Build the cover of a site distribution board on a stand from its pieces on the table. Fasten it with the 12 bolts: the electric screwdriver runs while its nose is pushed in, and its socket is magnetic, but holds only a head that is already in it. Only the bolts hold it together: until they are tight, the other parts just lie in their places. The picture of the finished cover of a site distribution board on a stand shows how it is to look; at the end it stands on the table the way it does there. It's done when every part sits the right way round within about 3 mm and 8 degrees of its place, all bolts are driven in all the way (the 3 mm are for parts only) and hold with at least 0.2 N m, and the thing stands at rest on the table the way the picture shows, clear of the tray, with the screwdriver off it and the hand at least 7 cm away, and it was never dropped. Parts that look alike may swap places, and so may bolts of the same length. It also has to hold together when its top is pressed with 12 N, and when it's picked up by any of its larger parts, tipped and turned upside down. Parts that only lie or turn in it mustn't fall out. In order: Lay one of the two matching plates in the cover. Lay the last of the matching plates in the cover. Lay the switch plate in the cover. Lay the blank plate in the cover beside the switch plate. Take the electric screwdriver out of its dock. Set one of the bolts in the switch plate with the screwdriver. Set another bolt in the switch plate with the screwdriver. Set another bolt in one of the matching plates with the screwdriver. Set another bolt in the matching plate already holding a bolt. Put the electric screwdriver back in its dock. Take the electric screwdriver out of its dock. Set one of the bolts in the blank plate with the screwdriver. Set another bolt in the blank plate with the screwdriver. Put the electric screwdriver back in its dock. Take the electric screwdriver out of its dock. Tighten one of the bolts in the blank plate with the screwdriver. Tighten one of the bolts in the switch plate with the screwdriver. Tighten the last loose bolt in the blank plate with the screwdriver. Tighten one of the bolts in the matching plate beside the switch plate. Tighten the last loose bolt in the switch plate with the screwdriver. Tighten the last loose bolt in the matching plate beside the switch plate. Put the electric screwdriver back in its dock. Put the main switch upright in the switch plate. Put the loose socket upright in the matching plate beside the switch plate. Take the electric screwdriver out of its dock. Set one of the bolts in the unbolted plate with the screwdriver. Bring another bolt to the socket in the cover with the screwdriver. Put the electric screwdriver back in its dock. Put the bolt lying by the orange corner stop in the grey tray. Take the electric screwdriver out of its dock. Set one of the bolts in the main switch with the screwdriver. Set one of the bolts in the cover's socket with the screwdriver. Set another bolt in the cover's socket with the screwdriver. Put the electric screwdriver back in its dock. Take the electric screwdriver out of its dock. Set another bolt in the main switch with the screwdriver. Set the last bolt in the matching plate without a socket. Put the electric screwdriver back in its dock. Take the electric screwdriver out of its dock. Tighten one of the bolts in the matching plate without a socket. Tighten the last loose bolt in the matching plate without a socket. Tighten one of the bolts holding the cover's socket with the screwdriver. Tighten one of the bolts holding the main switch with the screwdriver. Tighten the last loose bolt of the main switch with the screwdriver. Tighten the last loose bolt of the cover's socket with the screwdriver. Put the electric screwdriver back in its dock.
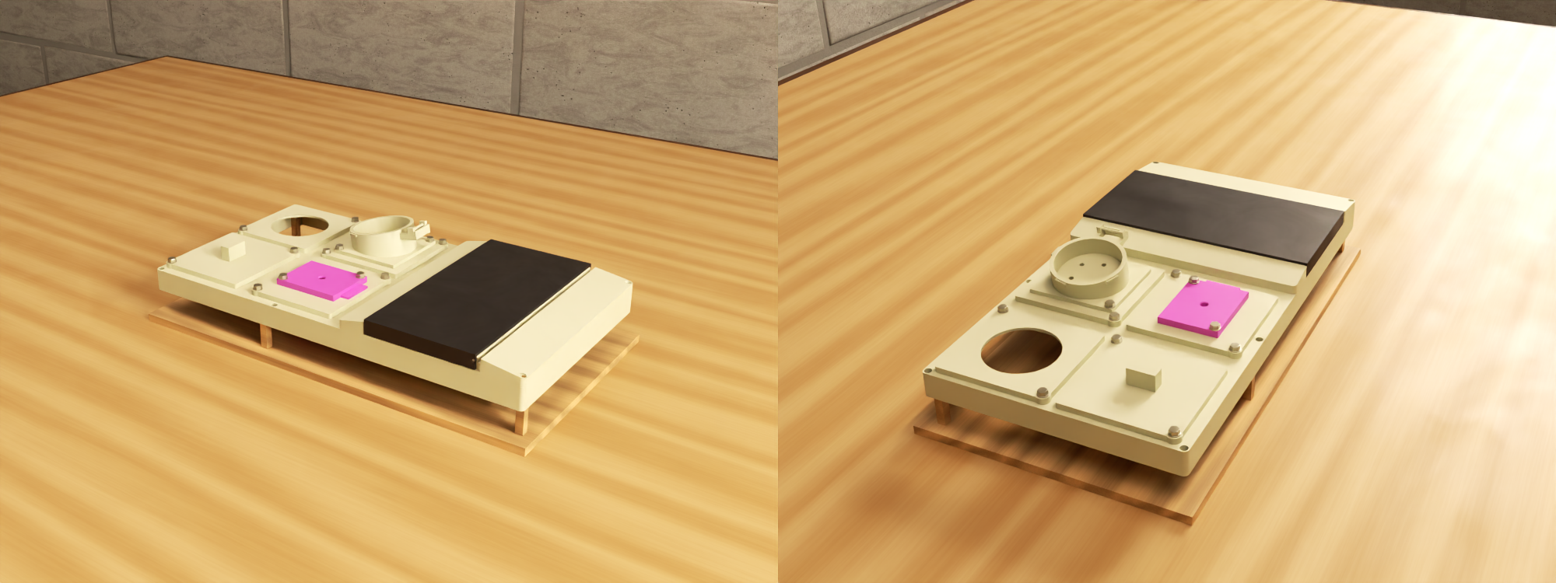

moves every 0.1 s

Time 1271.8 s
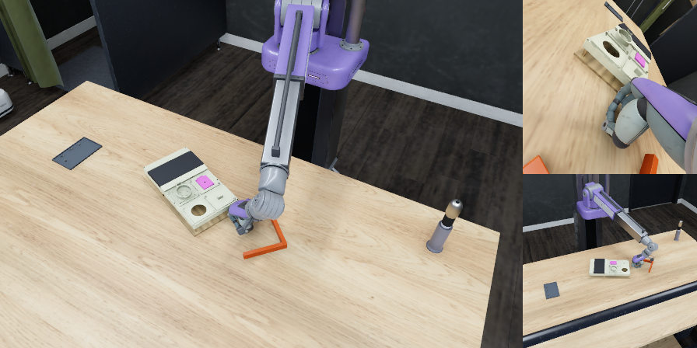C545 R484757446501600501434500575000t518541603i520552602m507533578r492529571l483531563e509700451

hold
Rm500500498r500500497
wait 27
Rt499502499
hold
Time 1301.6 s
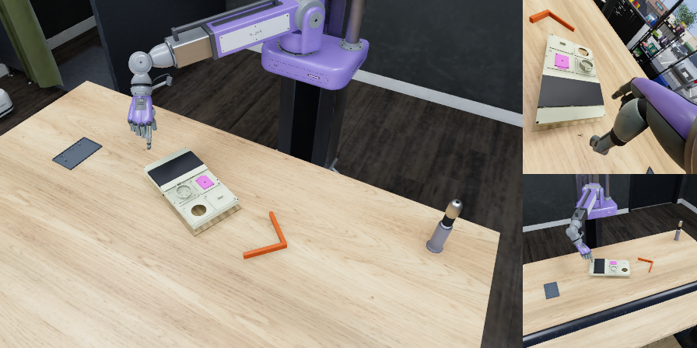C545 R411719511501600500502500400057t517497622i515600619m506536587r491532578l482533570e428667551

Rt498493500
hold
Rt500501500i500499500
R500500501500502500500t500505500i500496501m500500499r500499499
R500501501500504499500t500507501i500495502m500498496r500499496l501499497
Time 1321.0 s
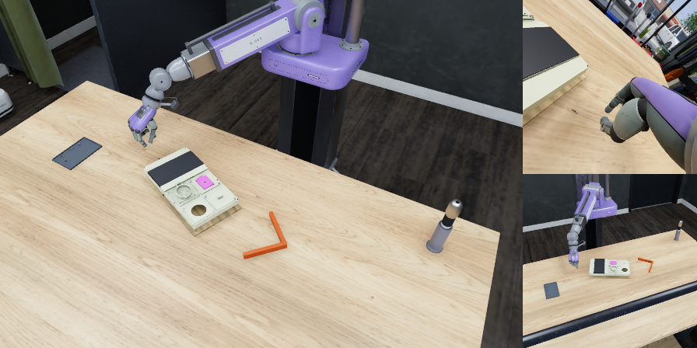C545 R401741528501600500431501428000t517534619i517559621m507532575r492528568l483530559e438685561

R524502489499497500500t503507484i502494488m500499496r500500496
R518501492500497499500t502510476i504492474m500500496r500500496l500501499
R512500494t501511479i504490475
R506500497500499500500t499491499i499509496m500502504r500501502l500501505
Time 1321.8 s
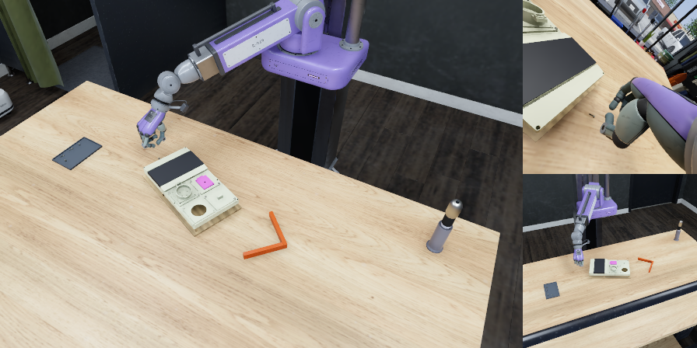C545 R408742524501600500434501425000t517535604i519560604m507535583r491530576l482531567e445685559

Ri499505501m500501503r500501502l500501502
Rt500497500l500501504
hold
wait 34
R500501500
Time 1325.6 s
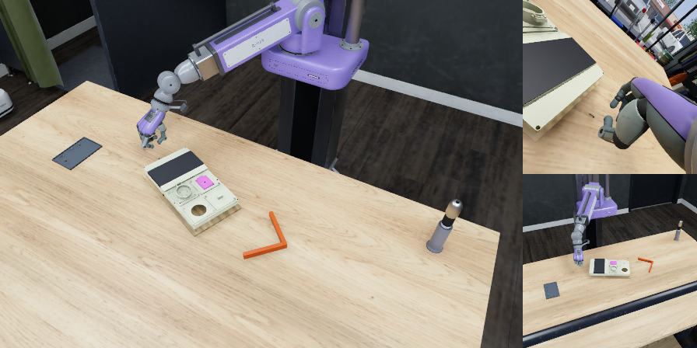C545 R408742524501600500434501425004t517531604i518564605m507536586r491531579l482532570e445685559

R501504499
R502509497
R502514496
R502517495
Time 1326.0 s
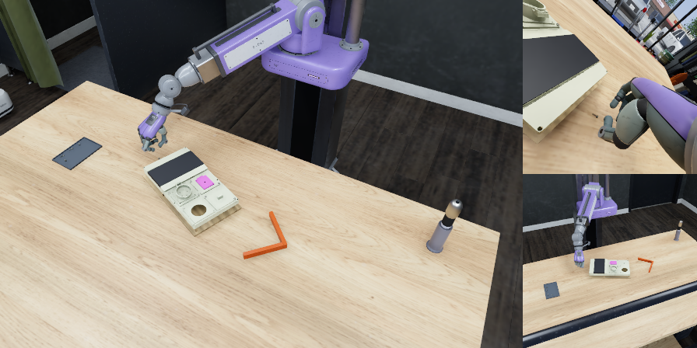C545 R409746523501600500434501425004t517531604i518564605m507536586r491531579l482532570e445688558

R503518495
R503516496
R502513498
R501509499
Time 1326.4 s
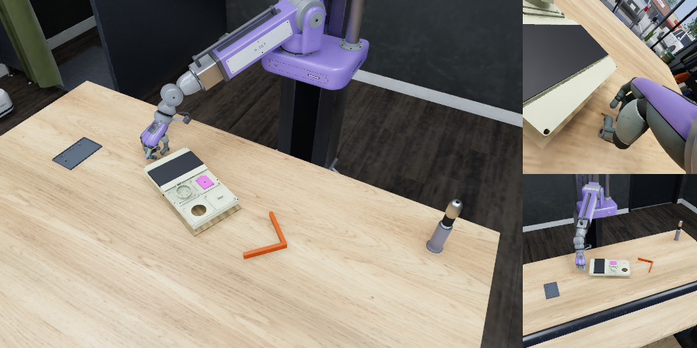C545 R410753522501600500434501425004t517531604i518564605m507536586r491531579l482532570e446694556

R500506500
R500503501
hold
R500500501
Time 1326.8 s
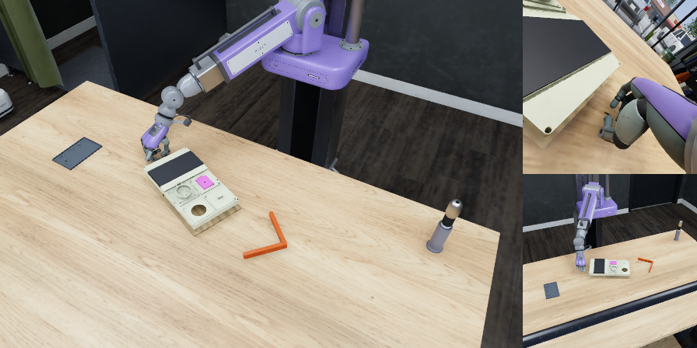C545 R410755522501600500434501425004t517531604i518564605m507536586r491531579l482532570e446696556

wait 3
R500500500
R500501500
R500502500
R500502500
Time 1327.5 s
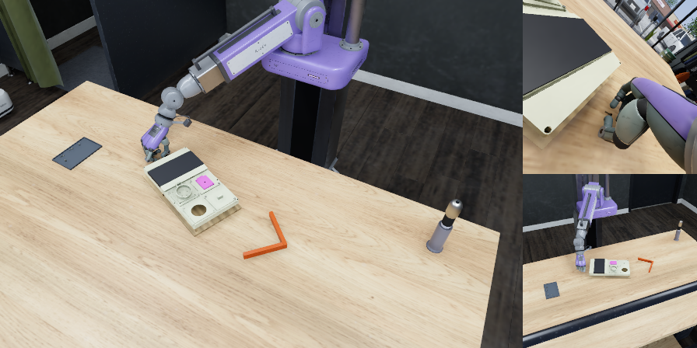C545 R410756522501600500434501425004t517531604i518564605m507536586r491531579l482532570e445696556

R500501501
R500501501
R500502501
R500499500
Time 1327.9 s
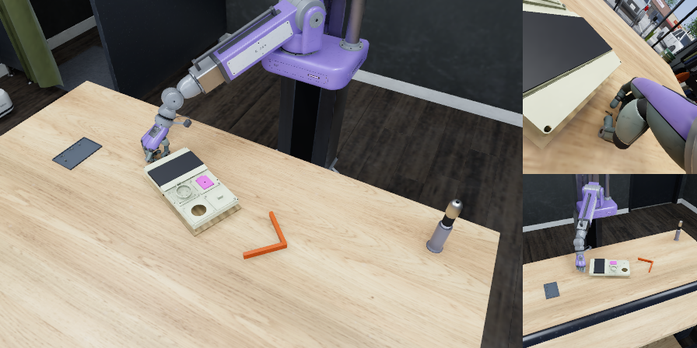C545 R409756522501600500434501425004t517531604i518564604m507536586r491531579l482532570e445697556

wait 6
R500500501
hold
R500501500
R500501500
Rt500503500i500497500
Rt500503499i500498499m500499499r500500498l500500499
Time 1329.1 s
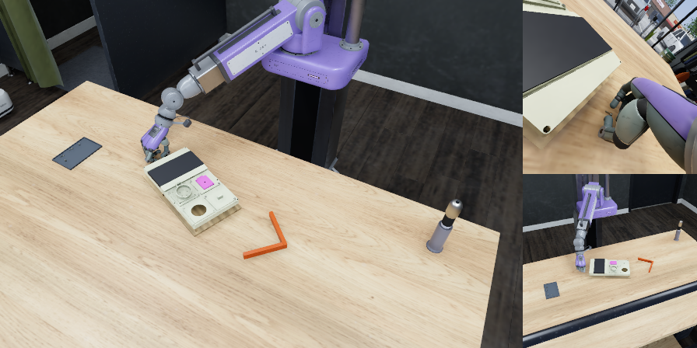C545 R409756522501600500434501425003t517532604i518563604m507536586r491531579l482532570e445697556

Rt500503499i500497499m500498496r500499496l501499497
Rt500503499i500497499m500498496l501499496
Rm500498496r500499496l501499496
Ri500498500m500498496r500499496l501499496
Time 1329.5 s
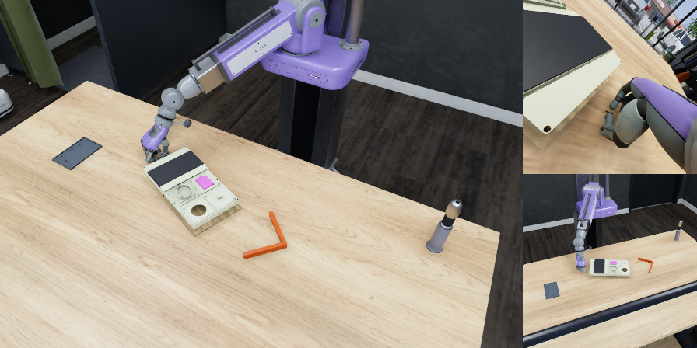C545 R409756522501600500434501425000t517536603i519559603m507534582r491530575l483531565e445697556

R500500500t500499501i500501501m500501503r500501503l500501502
Ri500500501m499503506l499502506
R500501500t500500501
Rt500502499i500498499m500501501r500500499l500500502
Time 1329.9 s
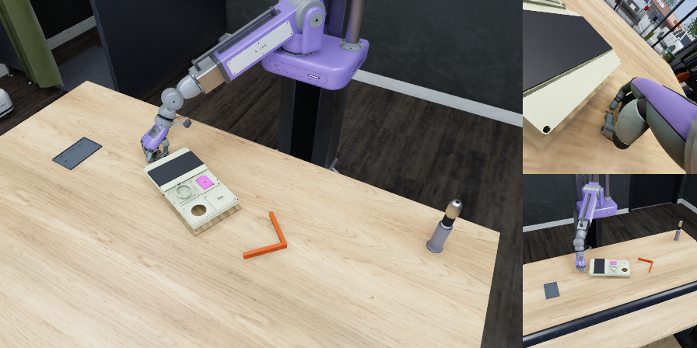C545 R409757522501600500434501425000t517536604i519559603m506536586r491531578l482532570e445697556

Rt500503499i500497499m500498496r500499496l501499497
Rt500503499
Rm500498496r500499496l501499496
Rt500502500i500498500m500498496r500499496l501499496
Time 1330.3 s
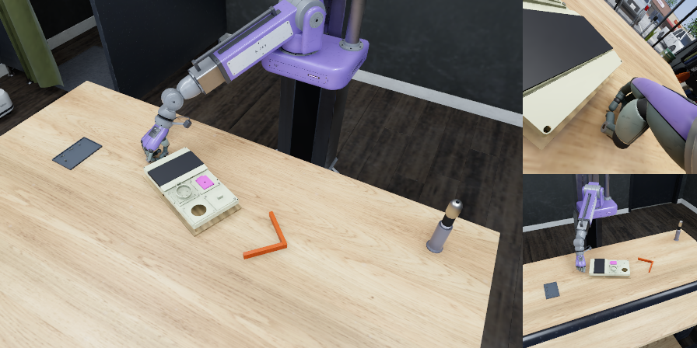C545 R409757522501600500434501425000t517539603i519556602m506534582r491530574l483531565e445697556

Rt500502500m500499496r500499496
Rt500502500r500499496l501500498
R500500501t500503500i500498500m500500497r500499496l501501498
Ri500498499m500500497
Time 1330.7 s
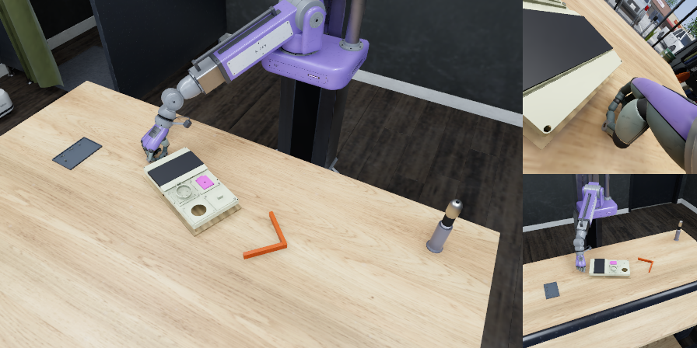C545 R409757522501600500434501425000t517541603i520554602m506533577r492529570l483531561e445697556

Rr500500497
R500501500
Rt500502499
R500500500
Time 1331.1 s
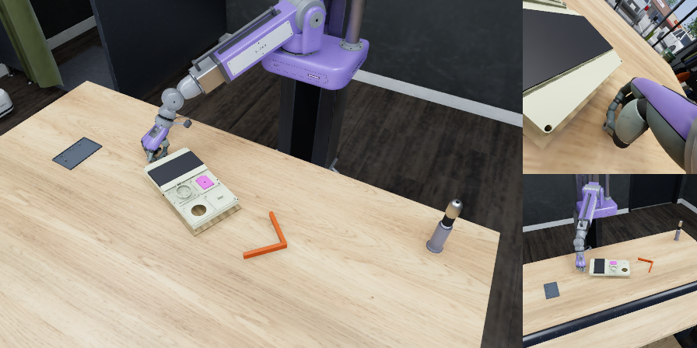C545 R410757522501600500434501425000t517541603i520553602m506533576r492529569l483531561e445697556

Rr500500498
hold
hold
R500501501
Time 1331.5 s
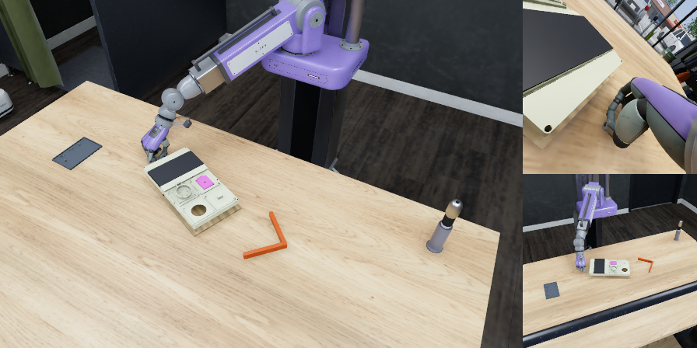C545 R410757522501600500434501425000t517542602i520553602m506533576r492529569l483531561e445697556

hold
hold
hold
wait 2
R500500500
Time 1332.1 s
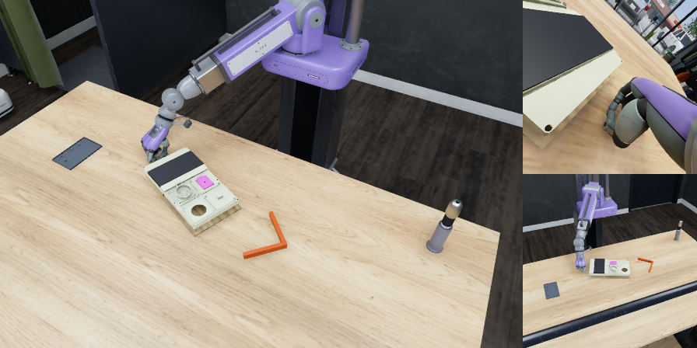C545 R410757522501600500434501425000t517542602i520554602m506533576r492529569l483531561e445698556

Ri500499500
R499498500
R498494501
R495491502
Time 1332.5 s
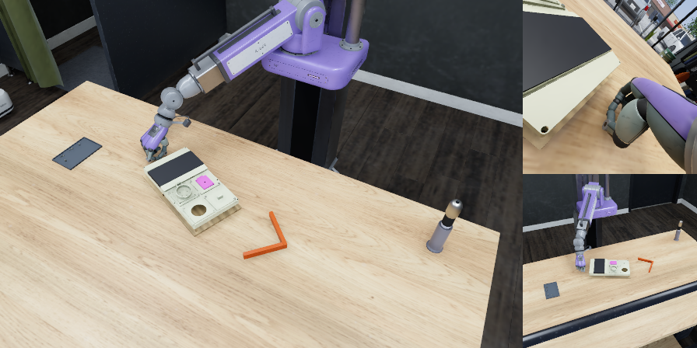C545 R409755522501600500434501425000t517542602i520554602m506533576r492529569l483531561e445697556

R489490503i500498499
R482491504
R474494506
R469496507
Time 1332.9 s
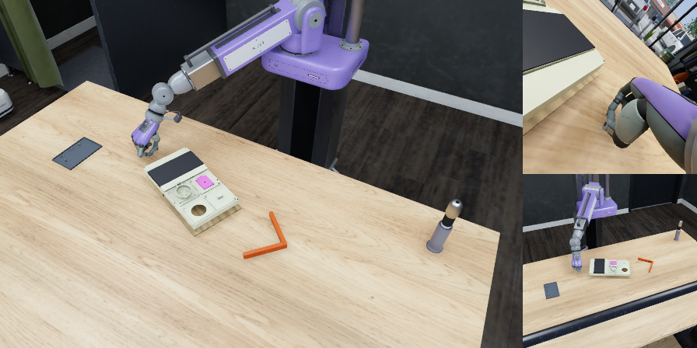C545 R400752524501600500434501425000t517542602i520553602m506533576r492529569l483531561e438694557

R466498506
R464498506
R464499506
R465500506
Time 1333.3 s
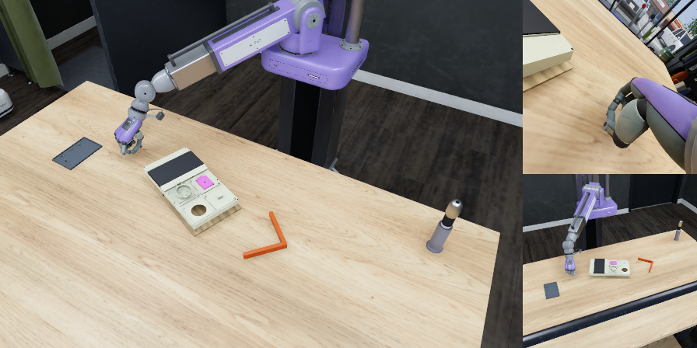C545 R385752526501600500434501425000t517542602i520553602m506533576r492529569l483531561e424694559

R465500506
R465499507t501502500
R464498508
R465498507
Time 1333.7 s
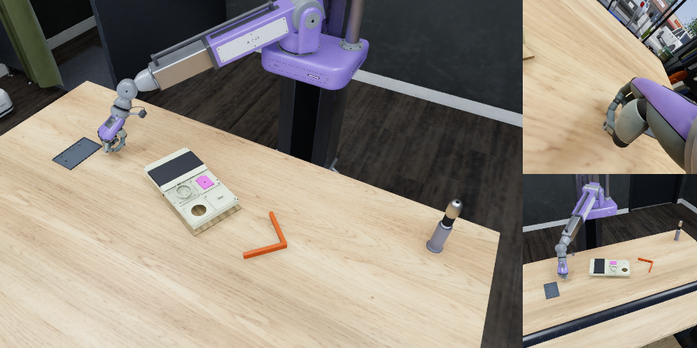C545 R369752529501600500434501425000t518542603i520553602m506533576r492529569l483531561e409695560

R464499507
R464499507
R464499508
R466499508
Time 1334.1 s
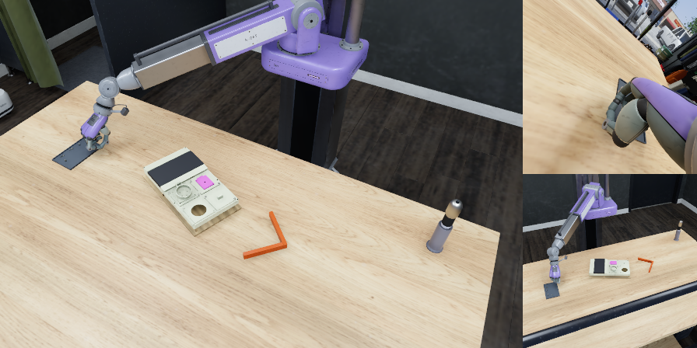C545 R354752532501600500434501425000t518542603i520553602m506533576r492529569l483531561e394695562

R470501506
R475503505t500501499
R482503504
R488503503
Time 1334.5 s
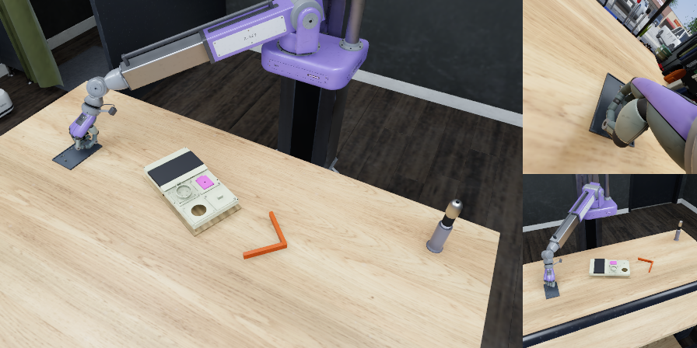C545 R344753534501600500434501425000t518542603i520553602m506533576r492529569l483531561e383697564

R493502502
R497502501
hold
hold
hold
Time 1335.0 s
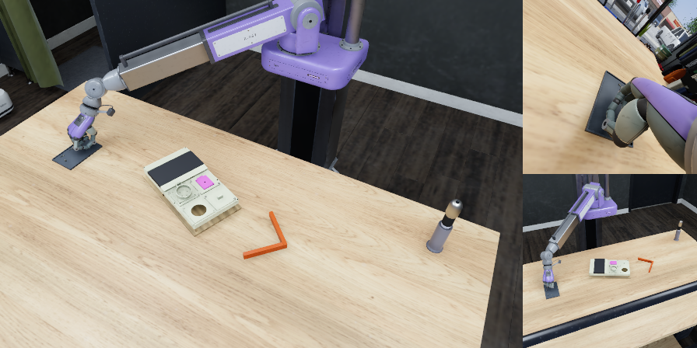C545 R342755534501600500434501425000t518542603i520553602m506533576r492529569l483531561e381698564

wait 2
R500500500
R500501500
R501502501
R501501501
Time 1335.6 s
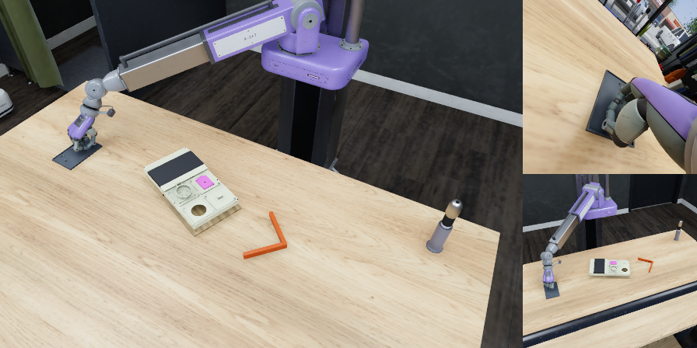C545 R342755535501600500434501425000t518542603i520553602m506533576r492529569l483531561e381699564

R501501500
R500501500
R500501500
R500502500t499501500
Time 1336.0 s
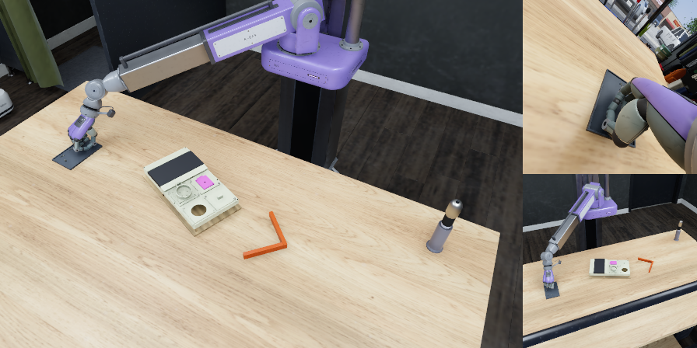C545 R342756534501600500434500425000t518542602i520553602m506533576r492529569l483531561e381699564

R501499500
hold
hold
hold
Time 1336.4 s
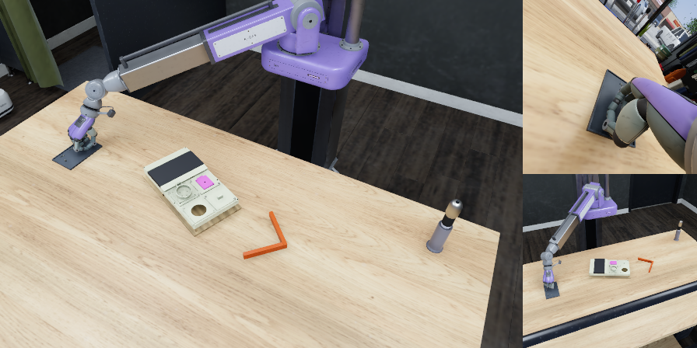C545 R342756534501600500434500425000t517542603i520553602m506533576r492529569l483531561e381699564

hold
hold
Rr500500499
Rt500501500i500499500
Rt500499500i500501500r499500500l499500500
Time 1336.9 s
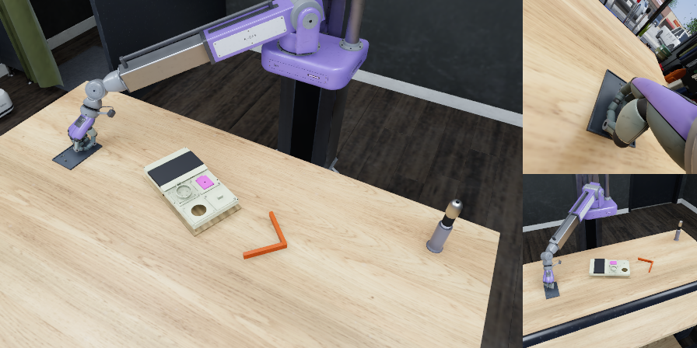C545 R342756534501600500434500425000t517542603i520553602m506533576r492529569l483531561e381699564

Rr499500500l499500500
Rt500498500r500500499l501500500
Rt500498500i500502501r501500500l501500500
Rt500496501i499504501
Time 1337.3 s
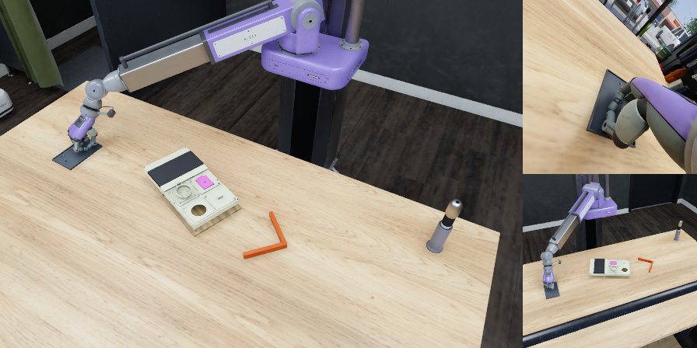C545 R342756534501600500434501425000t517541603i520554602m506533576r492529569l483531560e381699564

Rt500493502i498508502m500501503r500501503l500500504
Rt500493502i498509502m500502505r499501504l500500505
Rt500494502i499508502m500502505r499502505l500500503
Rt500494502r500501503l500500502
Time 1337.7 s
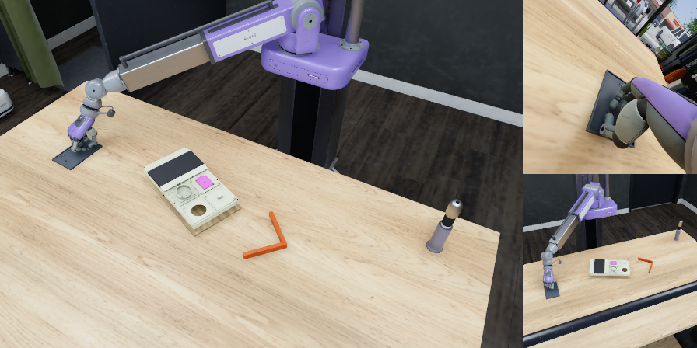C545 R342756534501600500434500425000t517535604i518563604m507535580r491530573l483531564e381699564

Rt500494501i499503501m500501503r500501503l500500502
Ri499502501m500501503r500500503l499501506
R501501501499499500500t501498500i500501500m500501505r500500503
Rt501502500i501497499m500500502r500499500l500501502
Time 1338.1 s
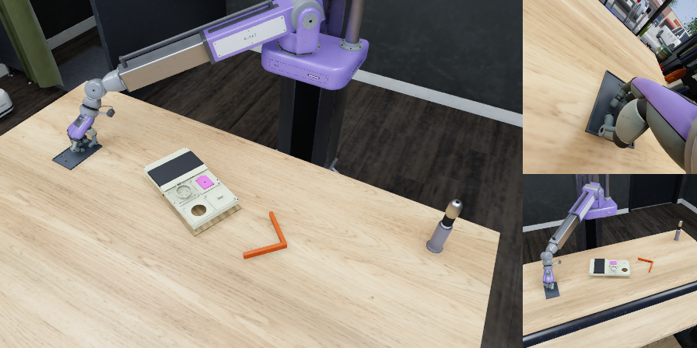C545 R342755534501600500434501425003t518533603i518565605m507536584r491531577l482532569e381699564

Rm500498497r500499496l501500497
R501501501500500500500t500502499i500497499
Rt500502499i500498499m500498496r500499496l501499496
Rt500498501i500500501m500501503r500501503l500501504
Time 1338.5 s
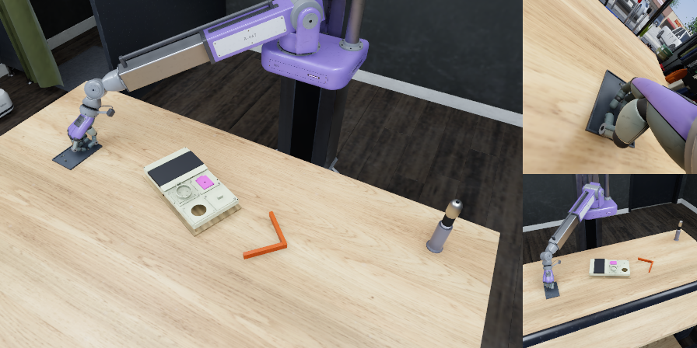C545 R342756534502600500434501425000t518536602i519562603m507534581r492530574l482531565e380699564

R501498501m500501503r500501503l500500504
R501494501t499496502m500502504r500501503
R499486502m500501503r500500501l500501502
R498477503t500499500m500501502
